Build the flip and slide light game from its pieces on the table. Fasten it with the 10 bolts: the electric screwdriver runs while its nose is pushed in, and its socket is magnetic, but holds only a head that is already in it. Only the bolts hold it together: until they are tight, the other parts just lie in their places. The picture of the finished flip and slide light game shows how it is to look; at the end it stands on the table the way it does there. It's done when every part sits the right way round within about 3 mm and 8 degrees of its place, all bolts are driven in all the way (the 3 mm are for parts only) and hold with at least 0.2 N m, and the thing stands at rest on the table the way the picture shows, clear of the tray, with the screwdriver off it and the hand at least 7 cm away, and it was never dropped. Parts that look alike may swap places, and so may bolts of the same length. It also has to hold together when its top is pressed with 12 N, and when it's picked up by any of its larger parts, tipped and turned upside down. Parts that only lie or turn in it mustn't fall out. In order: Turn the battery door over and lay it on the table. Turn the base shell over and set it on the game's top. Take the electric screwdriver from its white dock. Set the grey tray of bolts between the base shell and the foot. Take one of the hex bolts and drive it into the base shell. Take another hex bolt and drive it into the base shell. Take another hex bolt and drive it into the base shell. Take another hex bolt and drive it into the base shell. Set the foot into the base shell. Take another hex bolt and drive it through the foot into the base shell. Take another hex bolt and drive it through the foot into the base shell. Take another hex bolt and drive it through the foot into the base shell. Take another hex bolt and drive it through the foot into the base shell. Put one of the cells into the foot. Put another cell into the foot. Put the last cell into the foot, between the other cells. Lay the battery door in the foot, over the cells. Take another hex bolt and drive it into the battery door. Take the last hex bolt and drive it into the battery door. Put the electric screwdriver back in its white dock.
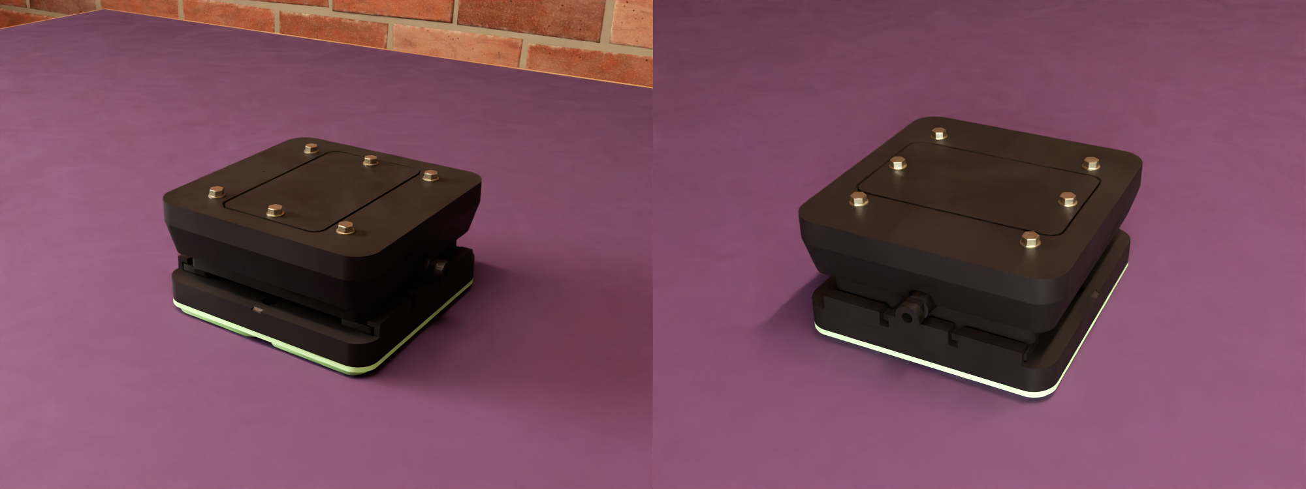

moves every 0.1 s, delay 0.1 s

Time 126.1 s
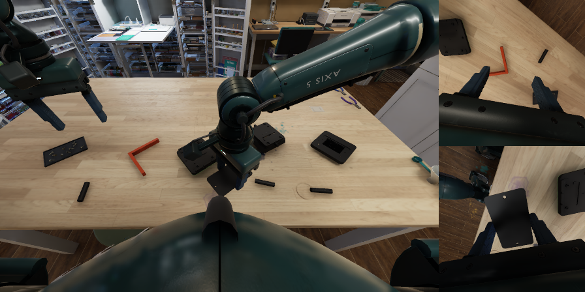C548 R508591304499600500440499580061e579505305 L423560322500600501406500466077e376534272 E500548

R493548500e479524513
R493549500500499500500
R493544500
R495536499
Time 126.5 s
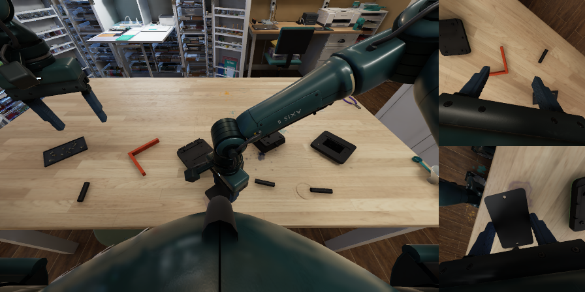C548 R505611304500600500440500580061e570516310 L423560322500600501406500466077e376534272 E500548

R498528500
R500524502
R500518502
R500513501
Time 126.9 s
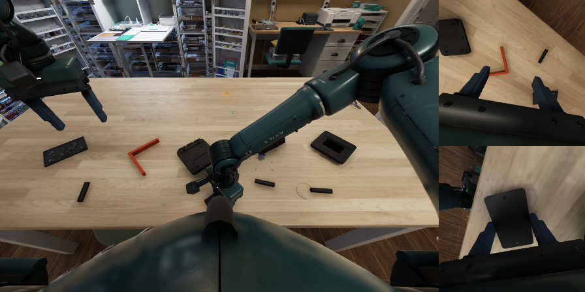C548 R504624304500600500440500580061e566525313 L423560322500600501406500466077e376534272 E500548

R500508500
R501504500500500500514
R500505501500500500513
hold
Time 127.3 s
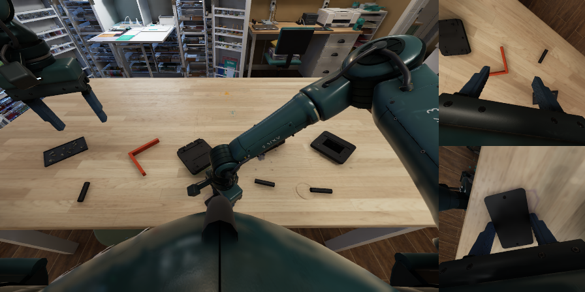C548 R504627305499600500440499580062e565527314 L423560322500600501406500466077e376534272 E500548

hold
hold
hold
hold
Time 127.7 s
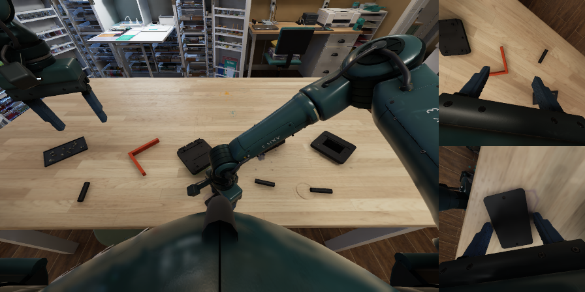C548 R504627305499600501440499580075e565527314 L423560322500600501406500466077e376534272 E500548

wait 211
R501504500
R501502500
R500499500e499496500
R500492500
R500483501500501500536
R503477505500504500500
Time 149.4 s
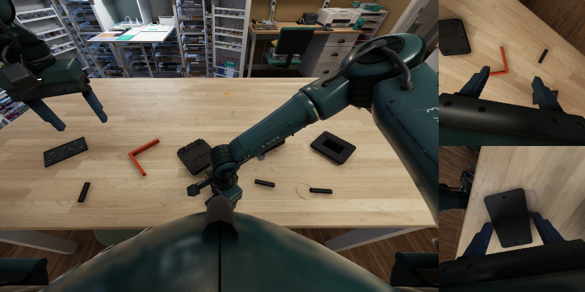C548 R504627305499600500440499580074e565526313 L423560322500600501406500466077e376534272 E500548

R507475511500507500500
R513478521500514500500
R520484531500521500500
R527488538500526500500
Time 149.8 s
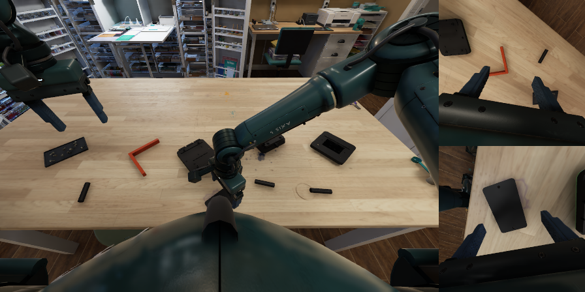C548 R507617309499600501449499586105e571520312 L423560322500600501406500466077e376534272 E500548

R532490542500529500500
R532492544500530500500e525497491
R531493545500531500500
R529493543500529500500
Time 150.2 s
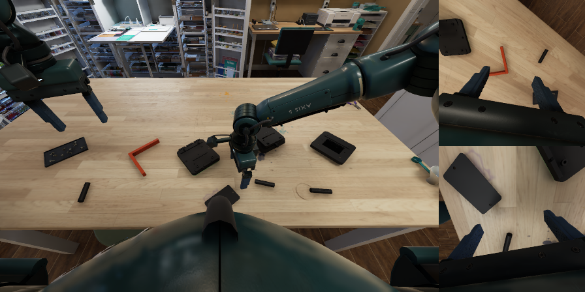C548 R519612327499600501487499599110e583518308 L422560322500600501406500466077e376534272 E500548

R527492541500528500500
R528493542500528499500
R529493545500530499500
R530494547501531500500
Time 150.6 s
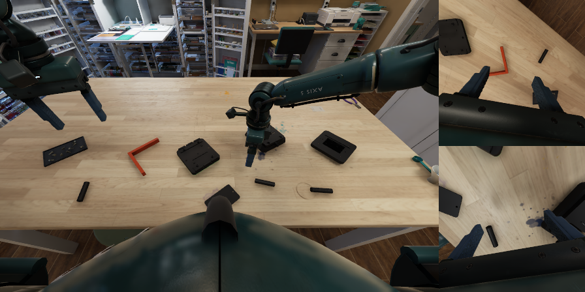C548 R532608345500600500528500596110e588519306 L423559322500600501406500466077e376534272 E500548

R530495546501530500500e497505503
R530495545501530500500
R528495543500529499500
R525498537500525499500
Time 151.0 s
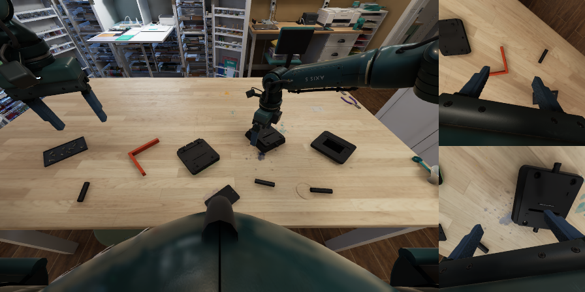C548 R545606364500600501566500575110e588522307 L423560322500600501406500466077e376534272 E500548

R519503528501520500500
R514509519501513500500
R508514511501507500500
R504515505500503499500e498514502
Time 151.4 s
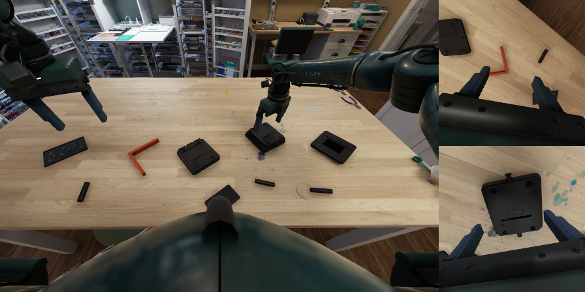C548 R554607376500600501586500552110e584527310 L423560322500600501406500466077e376534272 E500548

R502512501
R501507500
hold
hold
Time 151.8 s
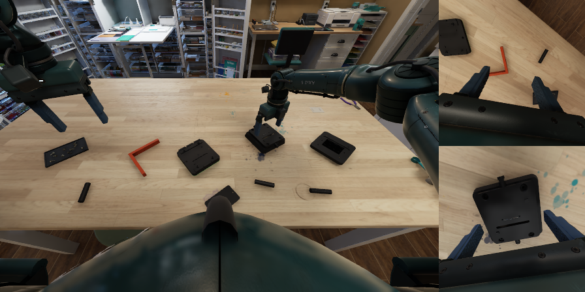C548 R555613377501600500587499549110e583533311 L423561322500600501406500466077e376534272 E500548

hold
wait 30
R500501500
R500503499
R499505499
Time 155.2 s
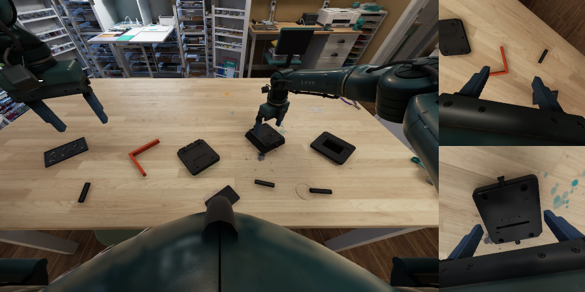C548 R555613377501600500587499549110e583533311 L423561322500600501406500466077e376534272 E500548

R499506499
R499506499
R500506499
R500506499
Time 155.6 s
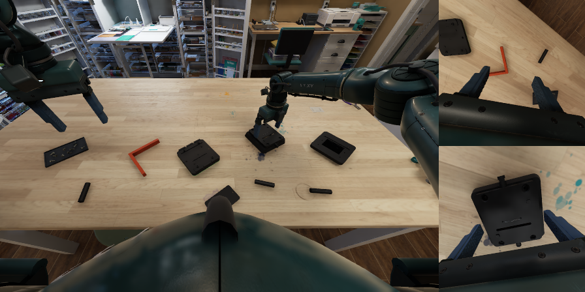C548 R555616376501600501587499549110e583534311 L423561322500600501406500466077e376534271 E500548

R500506500
R500506501
R500506501
R499506500
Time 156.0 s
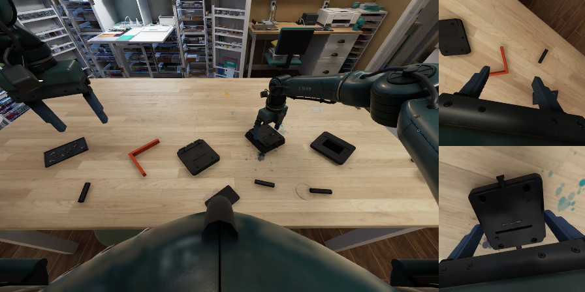C548 R555618376501600500587499549110e583535311 L423561322500600501406500466077e376534272 E500548

R500506499
R500506499500500501460
R501505499500500501460
R500503500500501500460
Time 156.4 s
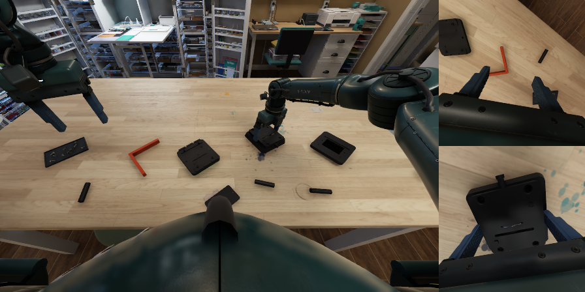C548 R555620376500600501587499549106e582537311 L423561322500600501406500466077e376534272 E500548

R500504500500500500490
R500504500500500500490
R500504500500500500490
hold
R500501500
hold
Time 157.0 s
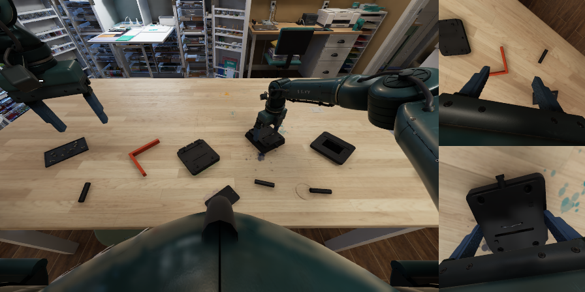C548 R555620376500600501587499549106e582537311 L423561322500600501406500466077e376534272 E500548

hold
hold
hold
hold
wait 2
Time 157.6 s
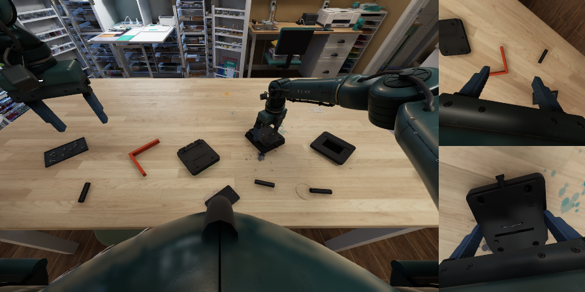C548 R555620376500600501587499549106e583537311 L423561322500600501406500466077e376534272 E500548

R500501500500500500514
hold
hold
R500499501
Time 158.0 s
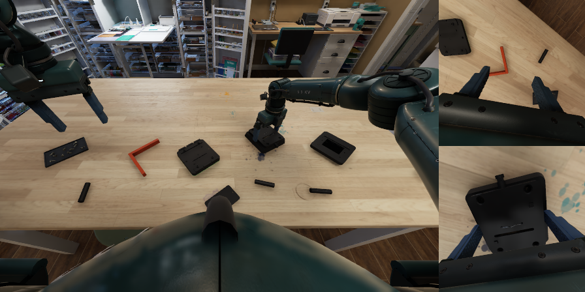C548 R555621376500600501587499549110e583537311 L423561322500600501406500466077e376534271 E500548

hold
hold
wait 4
R500498499
R500492499
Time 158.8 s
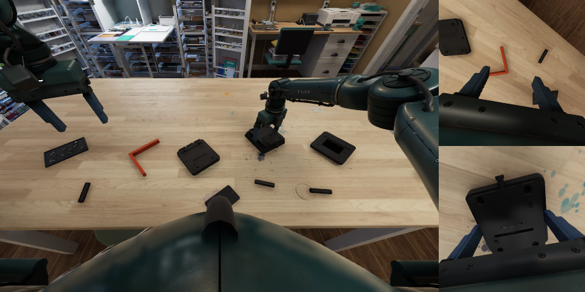C548 R555621376500600501587499549110e582537311 L423561322500600501406500466077e376534272 E500548

R500485500
R500478500
R500476500
R501478500
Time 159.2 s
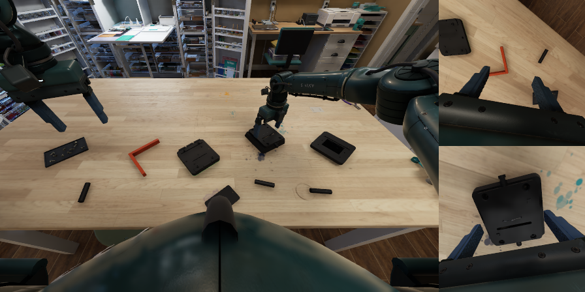C548 R555614376500600501587499549110e584534310 L423561322500600501406500466077e376534271 E500548

R501486500
R501498500
R501507500
R500511500
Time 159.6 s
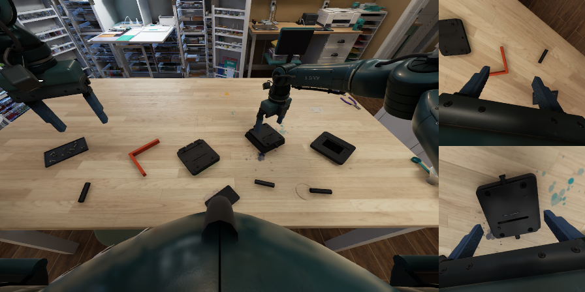C548 R555610376500600501587499549110e585530310 L423561322500600501406500466077e376534272 E500548

R500510500
R500506500
hold
hold
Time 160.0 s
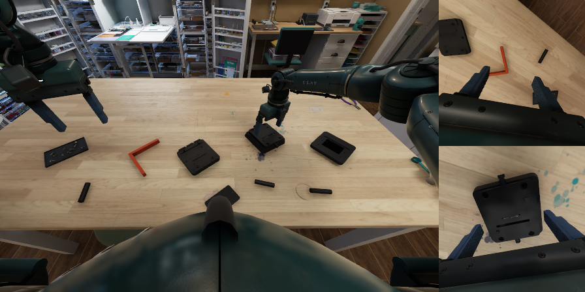C548 R556613376500600501587499549110e584533310 L423561322500600501406500466077e376534271 E500548

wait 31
R500501500
R500503499
R499505499
R499505499
R500505500
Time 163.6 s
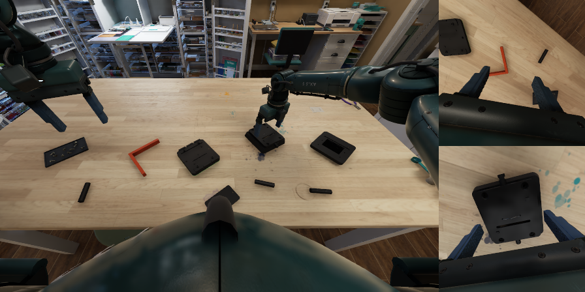C548 R555614376500600501587499549110e584533310 L423561322500600501406500466077e376534272 E500548

R500506500
R500506500
R499506500
R500506500
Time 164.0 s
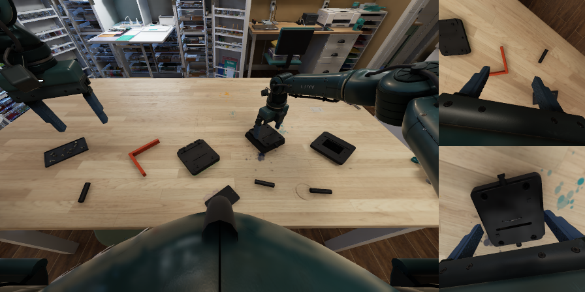C548 R555616376500600501587499549110e584534310 L423561322500600501406500466077e376534271 E500548

R500506500
R500506501
R499506501
R499507500500500500460
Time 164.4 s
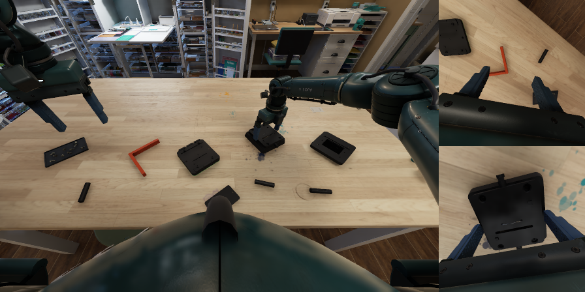C548 R555619376500600501587499549110e583536311 L423561322500600501406500466077e376534272 E500548

R500505500500500500460
R500503500500500500460
R500503500500500500490
R500503500500500500490
R500503500500500500490
hold
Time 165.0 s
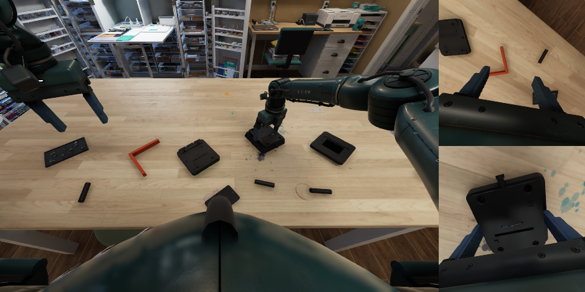C548 R555620376501600501587499549106e583537311 L423561322500600501406500466077e376534272 E500548

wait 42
R500502500
R500500501
R499495501 L501500501500499499526
R499486500500501501500 L504500501500497496500
R497476498500501503500 L509501501499494492500
R492469491499503509500 L517501501498488485500
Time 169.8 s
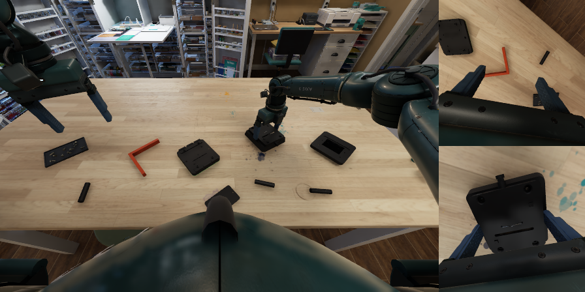C548 R555617376500600501587500548106e583536311 L424561322503600501407504464096e376534271 E500548

R484467483499505516500 L525502502496483478500
R473465472498509526500e542485480 L533501504494478471500
R465464464496511533500 L537499506491476467500
R462465462495511537500 L537497507488476466500
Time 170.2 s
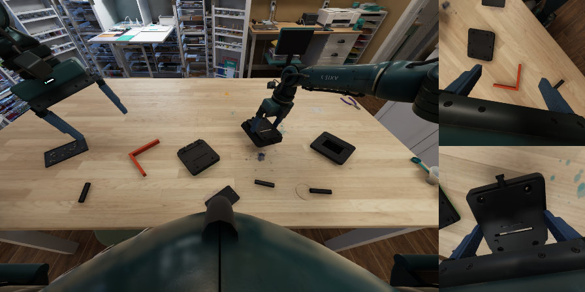C548 R546604368473596501588525540106e595530305 L435562323536593499425529440103e374537269 E500548

R463468463493511538500 L536496507486478467500
R464466464492510538500 L535494506484481468500
R464463465491509537500 L535492505482483468500
R463461464490507537500 L534492505480485468500
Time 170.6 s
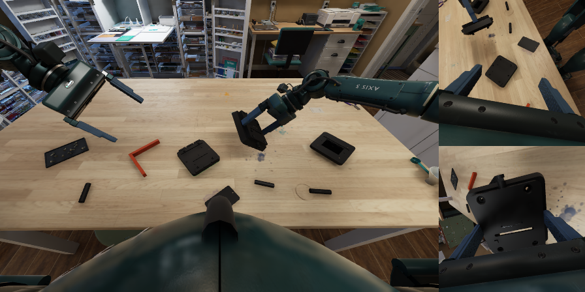C548 R531590352428569501568570524106e612535294 L450560326575567499464539415103e373541265 E500548

R463460464489506537500 L533492505479487468500
R464461464489505536500 L532492506477490468500
R466465466489504534500 L530493506478493470500
R467472472491502527500 L530494506481495475500
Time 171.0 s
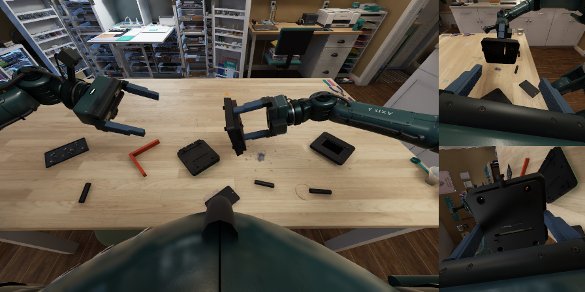C548 R515575338403526501526596507106e620546285 L464556328596527499493518402103e373547264 E500548

R468480479493501521500e493526502 L532496504485497479500e508516513
R472489488496500512500 L533499503491499487500
R480497496 L532502502496500494500
R487499500500500501500 L530501500
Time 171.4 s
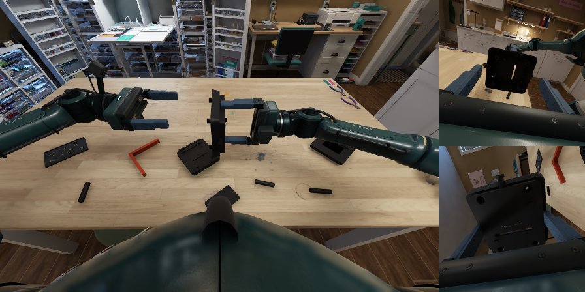C548 R503567330400501501501600499106e619556284 L477554330600502499499501400103e376553270 E500548

R493500500 L526500498
R497500500 L519499498
L511500499
hold
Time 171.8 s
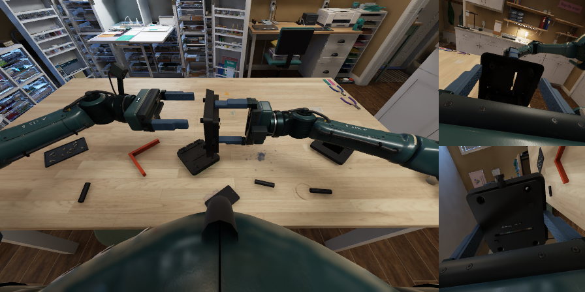C548 R500567330400501501501600499106e616557286 L487554329600501499499500400103e380556276 E500548

hold
L500500500
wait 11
R500500500
hold
hold
hold
hold
hold
hold
hold
hold
hold
L502500499
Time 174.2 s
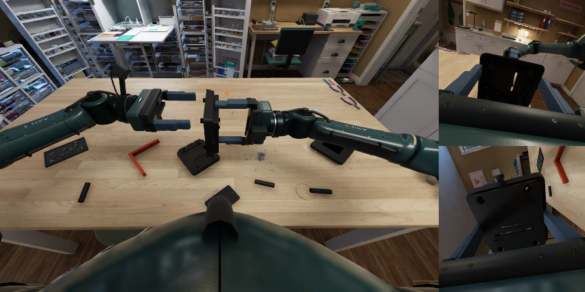C548 R500567330400501501501600499106e616557286 L487554329600501499499500400103e380556276 E500548

L505500499
L506500499
L506500500
L506500500
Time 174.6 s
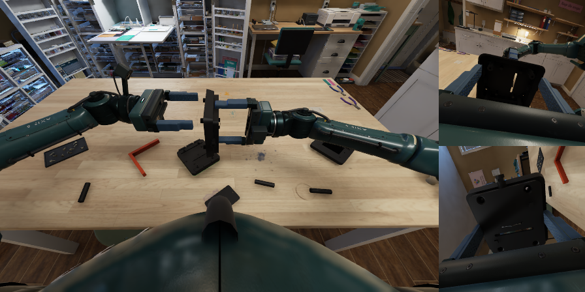C548 R500567330400501501501600499106e616557286 L489554329600501499499500400103e381556277 E500548

L507500500
L506500499
L506500499
L506500499
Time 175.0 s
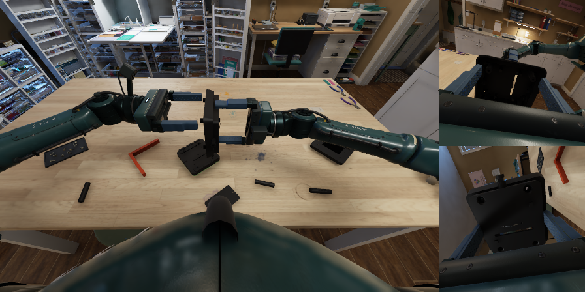C548 R500567330400501501501600499106e616557286 L492554329600501499499500400103e382557278 E500548

L506499500
L506500500
L506500500
L505501499
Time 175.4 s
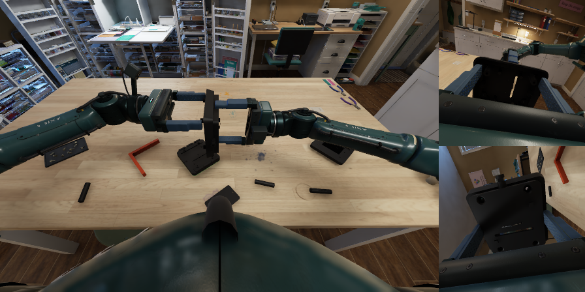C548 R500567330400501501501600499106e616557286 L494554329600501499499500400103e383557280 E500548

L505500500
L506500500
L506500500
hold
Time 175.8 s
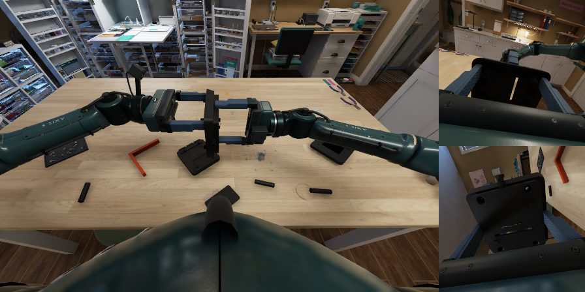C548 R500567330400501500501600499106e617557286 L496554329600501499499500400103e384557281 E500548

hold
L501500499500500500460
L501500499500500500460
L500500500500499500460
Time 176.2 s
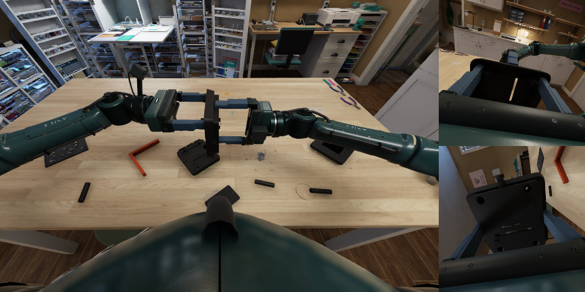C548 R500567330400501501501600499106e616557286 L497554329600501499499500400095e385558281 E500548

L500500499500500500490
L500500499500500500490
L501501499500500500490
hold
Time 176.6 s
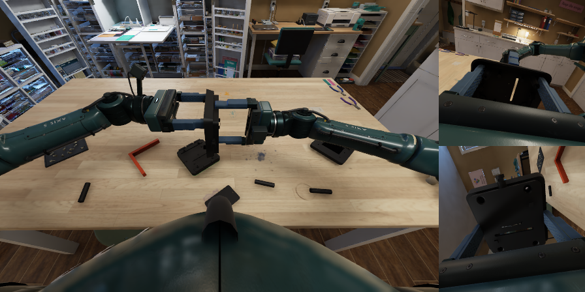C548 R500567330400501500501600499106e616557286 L497554329600501499499500400094e384558281 E500548

hold
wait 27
R500500501500501500514
hold
L500499500
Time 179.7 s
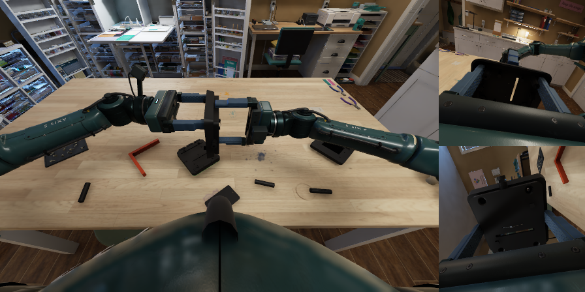C548 R500567331400501501501600499110e617557286 L497554328600501499499500400094e385558281 E500548

hold
hold
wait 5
R501500500
R505500500
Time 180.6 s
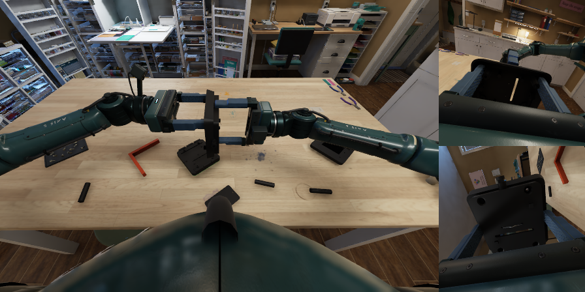C548 R500567330400501501501600499110e617557286 L497554329600501500500500400094e384558281 E500548

R511500499
R519500499
R527499499 L497500500
R535499500 L493500500499500501500
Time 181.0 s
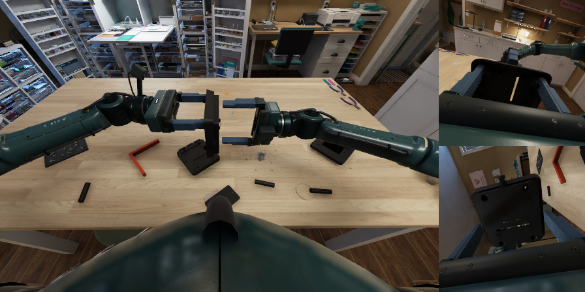C548 R506567330400501501501600499110e619557283 L497554328600501499499500400094e384558281 E500548

R542500500 L489504502498500504500
R546501500502500499500 L488510505497500508500
R545501499507499496500 L490519510493499516500
R540501498514498492500 L495528514490498525500
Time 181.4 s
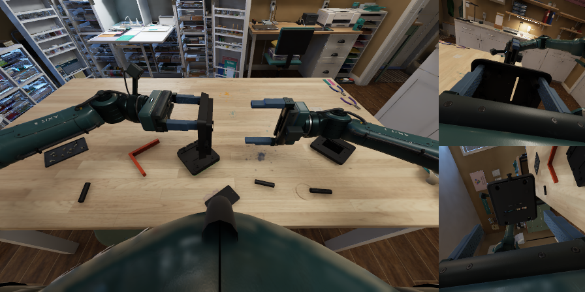C548 R524567330400502502502600501110e626554274 L493557330600509500500497400094e383555280 E500548

R532499497522497488500 L500535518487496531500e511460523
R526499498528496484500 L501539521486494535500
R523498497534493481500 L500541523486492538500
R522499496536490479500 L500543524487490540500
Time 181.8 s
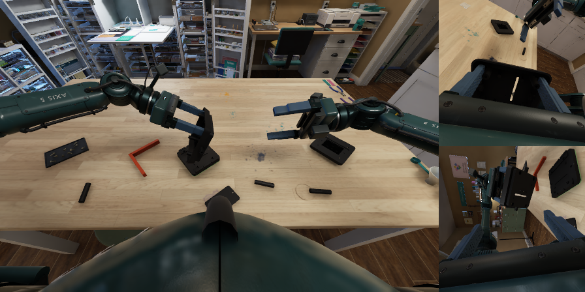C548 R537567329402521501520592534110e631548266 L493573338585552499511480403094e387541288 E500548

R523498496536487479500 L499542525489487541500
R523499497534485479500 L497539525491486540500e557459533
R524499498532483480500 L496537523493485538500
R523499498530481480500 L497537521494485536500
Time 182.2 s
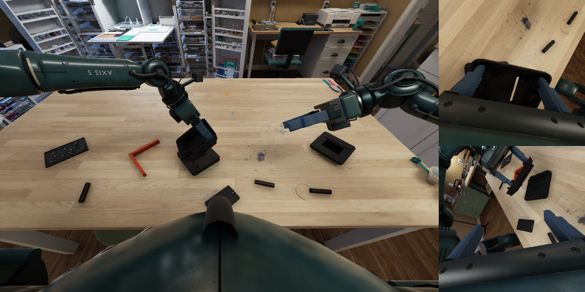C548 R546566328413549501532554578110e633543262 L492590348544590500540480410094e406524303 E500548

R523499498528478480500e500489502 L500537517496487532500
R522499497527476480500 L501534512498490525500
R522499497525475480500 L502530506499493516500
R522499496523473481500 L501526503500496508500
